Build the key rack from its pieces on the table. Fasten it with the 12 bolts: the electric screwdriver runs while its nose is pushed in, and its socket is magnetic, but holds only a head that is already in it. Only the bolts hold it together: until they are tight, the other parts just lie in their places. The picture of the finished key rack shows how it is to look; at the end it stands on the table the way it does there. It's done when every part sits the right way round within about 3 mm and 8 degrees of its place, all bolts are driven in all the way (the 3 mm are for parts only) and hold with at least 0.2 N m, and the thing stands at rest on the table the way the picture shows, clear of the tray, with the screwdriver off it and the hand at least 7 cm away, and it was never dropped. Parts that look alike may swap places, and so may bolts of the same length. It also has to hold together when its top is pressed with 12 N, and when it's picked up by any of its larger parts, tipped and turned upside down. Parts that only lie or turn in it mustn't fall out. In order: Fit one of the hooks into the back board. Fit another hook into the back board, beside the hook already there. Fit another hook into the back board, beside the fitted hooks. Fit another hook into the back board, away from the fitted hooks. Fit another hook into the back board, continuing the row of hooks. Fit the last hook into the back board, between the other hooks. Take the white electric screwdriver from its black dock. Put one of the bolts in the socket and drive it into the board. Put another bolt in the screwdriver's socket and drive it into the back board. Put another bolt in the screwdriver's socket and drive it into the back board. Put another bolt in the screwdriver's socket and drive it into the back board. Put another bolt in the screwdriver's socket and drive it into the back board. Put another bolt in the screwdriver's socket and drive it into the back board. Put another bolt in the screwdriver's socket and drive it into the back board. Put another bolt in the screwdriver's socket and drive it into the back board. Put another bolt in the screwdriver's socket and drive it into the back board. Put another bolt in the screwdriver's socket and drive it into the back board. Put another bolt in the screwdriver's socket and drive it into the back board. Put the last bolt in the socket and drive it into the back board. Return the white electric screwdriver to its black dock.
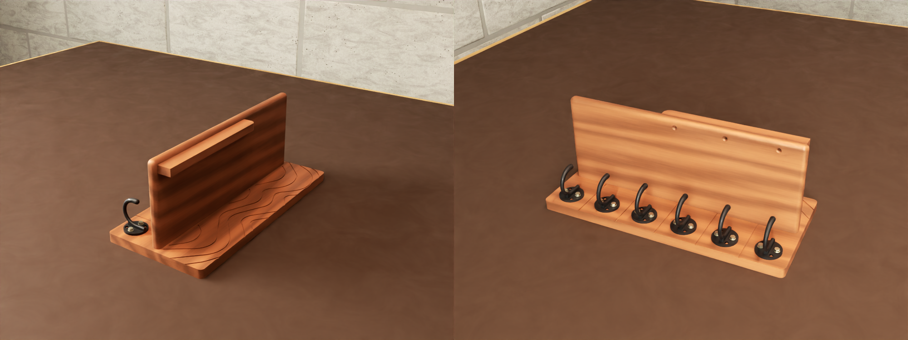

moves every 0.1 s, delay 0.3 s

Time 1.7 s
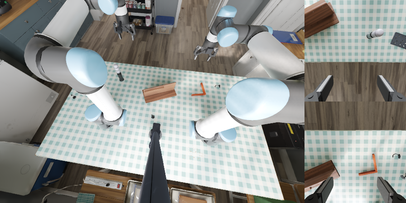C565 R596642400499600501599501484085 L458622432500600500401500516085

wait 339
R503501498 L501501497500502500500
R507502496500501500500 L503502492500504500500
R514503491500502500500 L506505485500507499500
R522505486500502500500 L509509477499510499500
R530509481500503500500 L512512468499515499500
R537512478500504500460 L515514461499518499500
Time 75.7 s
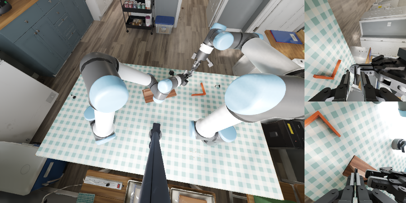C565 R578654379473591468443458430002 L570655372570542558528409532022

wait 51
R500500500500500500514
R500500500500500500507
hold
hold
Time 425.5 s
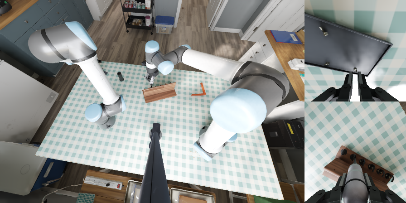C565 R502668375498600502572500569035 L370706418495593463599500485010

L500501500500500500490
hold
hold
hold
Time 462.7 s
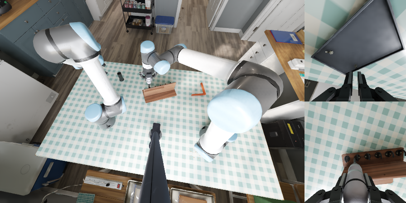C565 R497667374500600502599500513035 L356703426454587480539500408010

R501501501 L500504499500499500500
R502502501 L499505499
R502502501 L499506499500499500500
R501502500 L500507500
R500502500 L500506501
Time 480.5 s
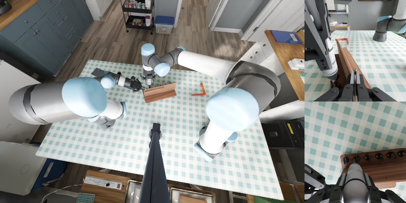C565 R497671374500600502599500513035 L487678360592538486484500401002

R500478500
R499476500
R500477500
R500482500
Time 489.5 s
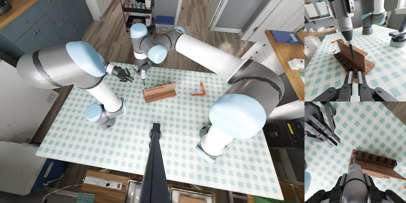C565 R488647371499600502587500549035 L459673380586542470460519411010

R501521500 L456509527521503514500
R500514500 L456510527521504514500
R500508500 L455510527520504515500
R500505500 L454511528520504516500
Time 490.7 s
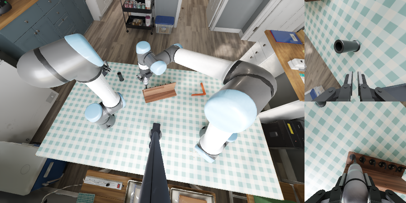C565 R490667372499600502587500548035 L402684416544588519423548458010

L456516526513506521500
L457517525512506521500
L463517522510506519500
L468518518508505517500
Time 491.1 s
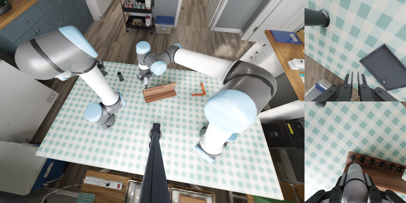C565 R490667372499600502587500548035 L383691428521591534408531475010

L476517514506503513500
L485515510504502509500
L492512506
L497507503
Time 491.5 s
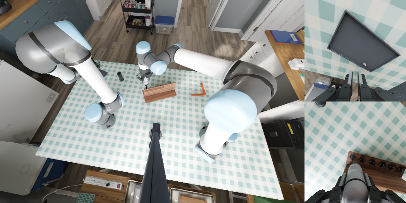C565 R490667372499600502587500548035 L366698438501589546401508487010

L499504501501500501500
hold
hold
hold
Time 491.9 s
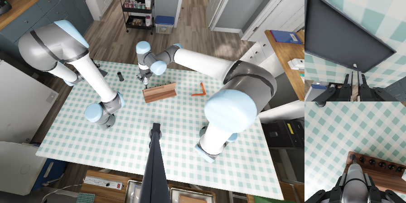C565 R490667372499600502587500548035 L362703441495587549401501489010

hold
hold
hold
hold
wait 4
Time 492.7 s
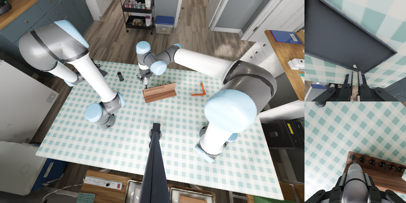C565 R490667372499600502587500548035 L362704441494586550401500489010

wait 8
R499500500
L500501500
R499501500 L501503500
R498502500 L501505500
R498504500 L500505500
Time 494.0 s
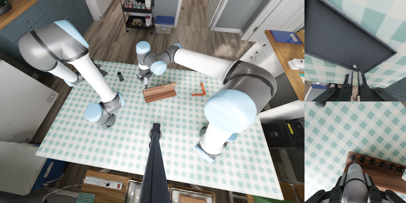C565 R490667372499600502587500548035 L362704441494586550401500489010

R499503500 L500506500
R500502500 L500505501500499500500
R500502500 L500504501
hold
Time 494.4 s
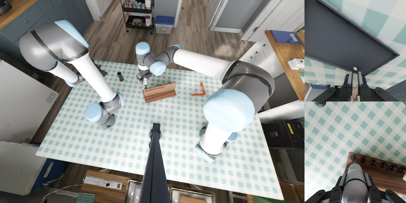C565 R490668372499600502587500549035 L362705441495587550401500489010

hold
L500501500500500500490
hold
L500500500
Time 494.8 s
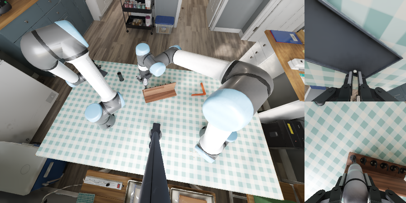C565 R489669372499600502587500549035 L362707441494587550401500488010

hold
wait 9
R500500500 L499499499
R500501500 L499498498
R501503500 L497498497
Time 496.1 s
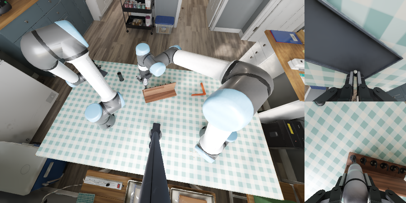C565 R489669372499600502587500548035 L362707441494587550401500488006

R501504501 L494499495
R500503501 L494500495
R500505500 L497501497500500500515
L499501499500500500504
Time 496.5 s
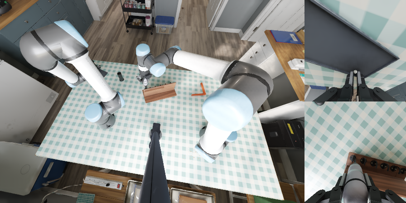C565 R490670372499600502587500549035 L361707440494587550401500488006

R500504500 L500501500
hold
hold
hold
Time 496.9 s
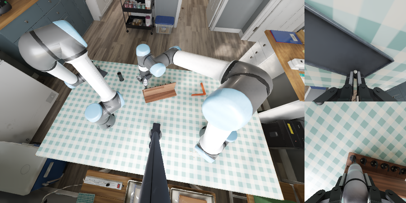C565 R490671372499600502587500548035 L360707439494586550401500488006

hold
L500499500
R500504500 L500497500
L499495501497498499500
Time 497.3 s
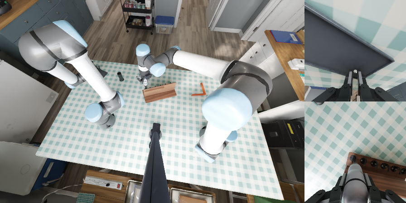C565 R490671373499600502587500549035 L360707439494586550401500488010

L499495502494496498500
R501504500 L499494502490493496500
L499495502486490495503
L499495503483488495500
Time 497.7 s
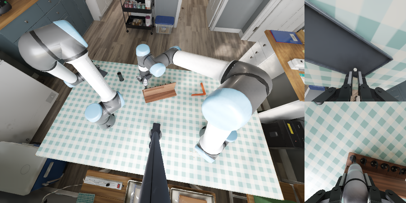C565 R490671373499600502587500549035 L360706439494588547401501486010

R500504500 L500498502481486494500
L499499502483487495495
R500504499 L499500502486490496500
L499500501489492498500
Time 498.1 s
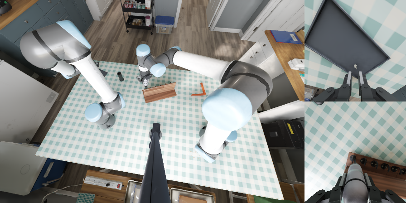C565 R490671373499600502587500549035 L359704440495596527404503471013

L499500501493495499500
R500504500 L500500501496498499500
L500500500
hold
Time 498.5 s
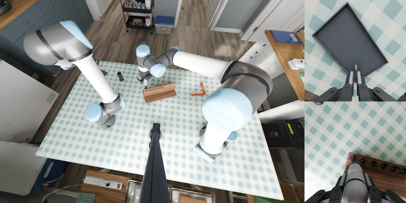C565 R490671372499600502587500549035 L359704441497600507410500456006

R500504500 L500500500
hold
hold
R500504500
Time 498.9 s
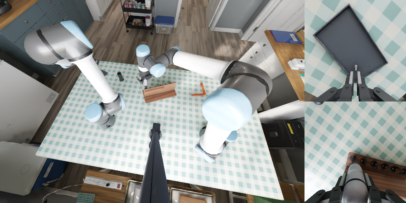C565 R490671372499600502587500549035 L359704441498600505410500456006

hold
hold
R500504500
hold
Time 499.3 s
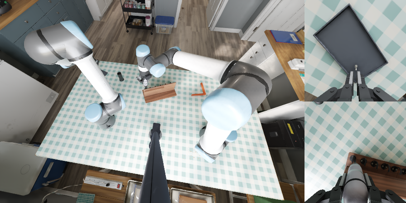C565 R490672372499600502587500549035 L359704441498600505410500456006

hold
hold
hold
hold
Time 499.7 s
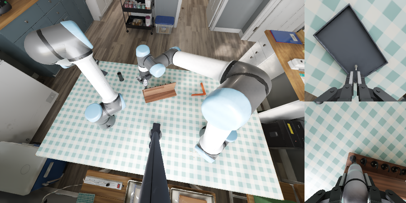C565 R489672372499600502587500549035 L359704441498600505410500456006

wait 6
L500501500
L500502500
L499504500
L499505500
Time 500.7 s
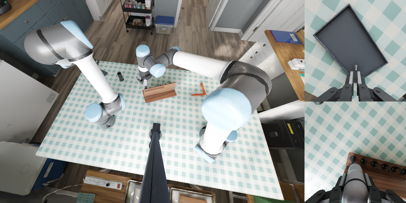C565 R489672372499600502587500549035 L359704441498600505410500456006

L499506499500501500500
L500506499
L500506499
L500504500
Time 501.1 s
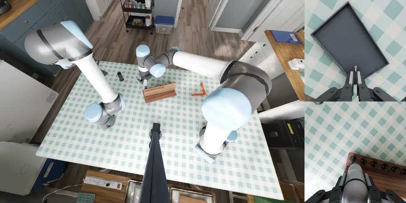C565 R489672372499600502587500549035 L359706441498600505410500456006

L500503500
hold
hold
hold
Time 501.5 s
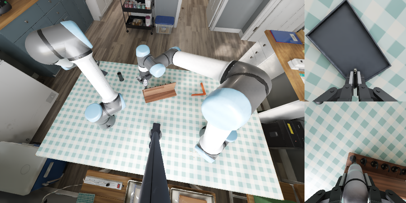C565 R489672372499600502587500549035 L358708441498600505410500457006

L500500500500500500494
hold
hold
hold
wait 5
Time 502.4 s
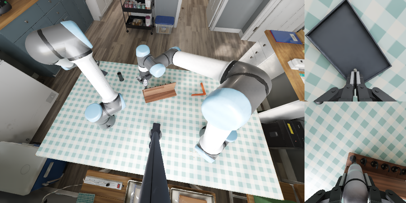C565 R489672372499600502587500549035 L359708441498600505410500457002

hold
hold
hold
hold
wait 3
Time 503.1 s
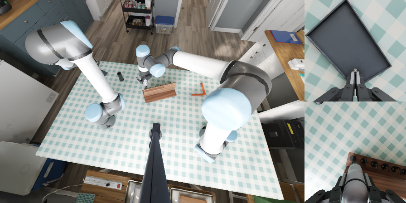C565 R489672372499600502587500549035 L359708441498600505410500457002

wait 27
L500498500
L500495500
L502491500
L505487500499500500500
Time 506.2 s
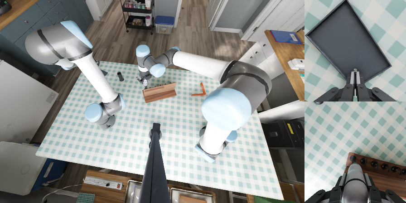C565 R489672372499600502587500549035 L359708441498600505410500457002

L513484500497500499500
L522483499496501498500
L533486498494501497500
L542489496492500497500
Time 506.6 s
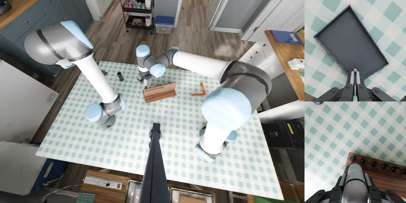C565 R489672372499600502587500549035 L360703441498600504410500456002

L548490495490500496500
L551489494489501495500
L553489492489501495500
L554490491489501495500
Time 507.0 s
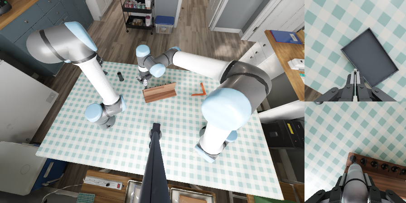C565 R489672372499600502587500549035 L376698439502600494410499457002

L553491489489501495500
L551492488489500495500
L552492487489500495500
L552492487489501494500
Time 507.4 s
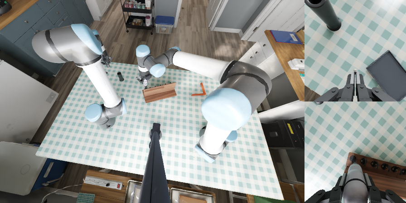C565 R489672372499600502587500549035 L399693435507597478409498459002

L552490486490501494500
L552488485489500495500
L552487484489500495500
L552489482489500494500
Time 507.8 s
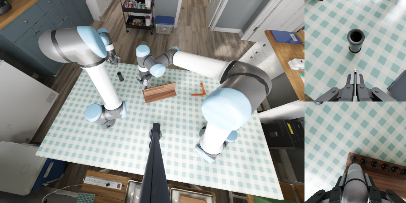C565 R489672372499600502587500548035 L421689429513592464408497461002

L551489482489500494500
L551489484489500495500
L550488485489500495500
L550489484489500494500
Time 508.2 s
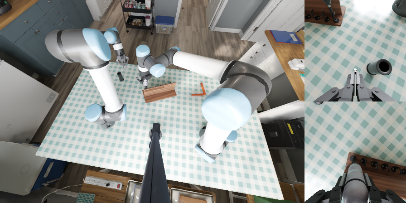C565 R489672373499600502587500548035 L443684421518585450408497461002

L551490483489500494500
L552490482489500494500
L552491484489500494500
L551492486489500494500
